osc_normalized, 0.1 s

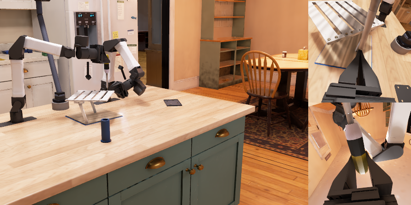R 253 166 292, -3 100 -9, -100 -3 1, 27. L 254 173 132, -3 -94 -33, -100 3 -1, 1. Camera 1772 -1031 548, -67 70 -25, 72 69 0

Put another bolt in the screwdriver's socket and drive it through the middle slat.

[-0.002, 0.000, -0.002, 0.000, 0.000, 0.000, 0.53, -0.003, 0.000, 0.000, 0.000, 0.000, 0.000, 1.00]
